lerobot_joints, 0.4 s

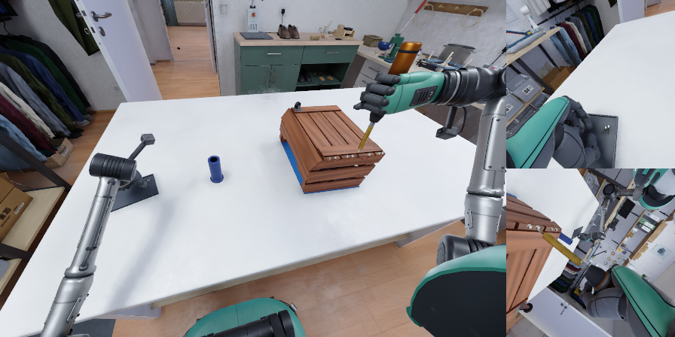R joints 24 44 33 104 107 -91 -132, 502 -374 1070, 92 32 -21, -36 92 -15, 0, tips 34 65 102, 20 39 66, 5 37 66, -9 34 62, -22 32 59. L joints 27 14 -14 105 -12 -91 67, 574 242 782, 18 -14 -97, -61 -79 0, 1, tips 17 -35 106, 19 -58 108, 7 -44 74, -10 -40 66, -21 -39 60. Torso joints 197. Base. Head -14 37. Camera 163 -21 1243, 65 -19 -74, -23 -97 4
{"right_j1.pos": 24.1, "right_j2.pos": 43.7, "right_j3.pos": 33.3, "right_j4.pos": 104.0, "right_j5.pos": 107.4, "right_j6.pos": -90.8, "right_j7.pos": -131.7, "right_grip.pos": 0, "right_thumb_x.pos": 34.4, "right_thumb_y.pos": 64.5, "right_thumb_z.pos": 102.2, "right_index_x.pos": 20.2, "right_index_y.pos": 38.9, "right_index_z.pos": 66.2, "right_middle_x.pos": 5.5, "right_middle_y.pos": 37.5, "right_middle_z.pos": 66.3, "right_ring_x.pos": -9.2, "right_ring_y.pos": 33.8, "right_ring_z.pos": 61.7, "right_little_x.pos": -21.7, "right_little_y.pos": 32.1, "right_little_z.pos": 59.1, "left_j1.pos": 26.9, "left_j2.pos": 13.6, "left_j3.pos": -13.6, "left_j4.pos": 104.8, "left_j5.pos": -12.0, "left_j6.pos": -91.3, "left_j7.pos": 67.2, "left_grip.pos": 1, "left_thumb_x.pos": 17.5, "left_thumb_y.pos": -34.8, "left_thumb_z.pos": 106.0, "left_index_x.pos": 18.6, "left_index_y.pos": -58.4, "left_index_z.pos": 108.2, "left_middle_x.pos": 6.6, "left_middle_y.pos": -43.5, "left_middle_z.pos": 73.9, "left_ring_x.pos": -9.6, "left_ring_y.pos": -40.0, "left_ring_z.pos": 66.4, "left_little_x.pos": -20.9, "left_little_y.pos": -39.3, "left_little_z.pos": 59.7, "t1.pos": 197.4, "forward.pos": 0.0, "left.pos": 0.0, "turn_left.pos": 0.0, "pan.pos": -13.7, "tilt.pos": 37.4}

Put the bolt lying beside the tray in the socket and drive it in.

{"right_j1.pos": 20.8, "right_j2.pos": 40.4, "right_j3.pos": 41.0, "right_j4.pos": 102.1, "right_j5.pos": 107.5, "right_j6.pos": -91.8, "right_j7.pos": -137.5, "right_grip.pos": 0, "right_thumb_x.pos": 34.1, "right_thumb_y.pos": 64.9, "right_thumb_z.pos": 102.2, "right_index_x.pos": 20.9, "right_index_y.pos": 46.6, "right_index_z.pos": 56.6, "right_middle_x.pos": 5.5, "right_middle_y.pos": 47.5, "right_middle_z.pos": 60.2, "right_ring_x.pos": -10.5, "right_ring_y.pos": 43.9, "right_ring_z.pos": 53.9, "right_little_x.pos": -21.6, "right_little_y.pos": 40.0, "right_little_z.pos": 48.0, "left_j1.pos": 26.9, "left_j2.pos": 13.6, "left_j3.pos": -13.6, "left_j4.pos": 104.9, "left_j5.pos": -12.0, "left_j6.pos": -91.3, "left_j7.pos": 67.2, "left_grip.pos": 2, "left_thumb_x.pos": 17.7, "left_thumb_y.pos": -34.4, "left_thumb_z.pos": 106.2, "left_index_x.pos": 18.5, "left_index_y.pos": -58.5, "left_index_z.pos": 108.2, "left_middle_x.pos": 6.5, "left_middle_y.pos": -42.8, "left_middle_z.pos": 73.9, "left_ring_x.pos": -9.7, "left_ring_y.pos": -40.0, "left_ring_z.pos": 66.4, "left_little_x.pos": -20.7, "left_little_y.pos": -39.3, "left_little_z.pos": 59.8, "t1.pos": 197.5, "forward.pos": 0.0, "left.pos": 0.1, "turn_left.pos": 0.0, "pan.pos": -13.7, "tilt.pos": 37.3}
